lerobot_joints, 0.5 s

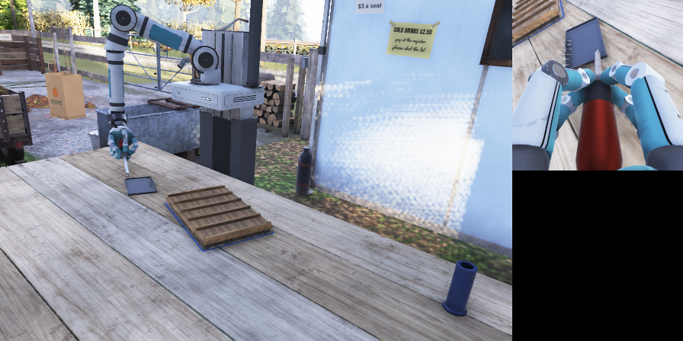R joints 35 59 118 80 68 -11, 474 -7 830, 41 83 -38, 4 -43 -90, 20, tips 0 -19 145, 18 -6 146, 11 15 145, -10 14 145, -17 -5 146. Torso joints 715. Base. Camera 1209 1267 1293, -73 -59 -34, -65 76 5
{"j1.pos": 34.7, "j2.pos": 59.4, "j3.pos": 118.4, "j4.pos": 80.4, "j5.pos": 68.1, "j6.pos": -11.1, "grip.pos": 13, "thumb_x.pos": 0.0, "thumb_y.pos": -18.6, "thumb_z.pos": 145.4, "index_x.pos": 17.9, "index_y.pos": -5.6, "index_z.pos": 145.6, "middle_x.pos": 10.8, "middle_y.pos": 14.5, "middle_z.pos": 145.5, "ring_x.pos": -10.2, "ring_y.pos": 14.5, "ring_z.pos": 145.3, "little_x.pos": -17.2, "little_y.pos": -5.4, "little_z.pos": 145.9, "t1.pos": 715.5, "forward.pos": 0.0, "left.pos": 0.0, "turn_left.pos": 0.0}

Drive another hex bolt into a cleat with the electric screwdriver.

{"j1.pos": 35.1, "j2.pos": 56.7, "j3.pos": 119.8, "j4.pos": 79.4, "j5.pos": 68.4, "j6.pos": -9.7, "grip.pos": 3, "thumb_x.pos": 2.0, "thumb_y.pos": -0.6, "thumb_z.pos": 134.4, "index_x.pos": -8.2, "index_y.pos": 7.5, "index_z.pos": 125.5, "middle_x.pos": -2.5, "middle_y.pos": -7.3, "middle_z.pos": 129.4, "ring_x.pos": 6.9, "ring_y.pos": -9.1, "ring_z.pos": 124.8, "little_x.pos": 7.7, "little_y.pos": 0.6, "little_z.pos": 129.4, "t1.pos": 715.5, "forward.pos": 0.0, "left.pos": -0.1, "turn_left.pos": 0.0}
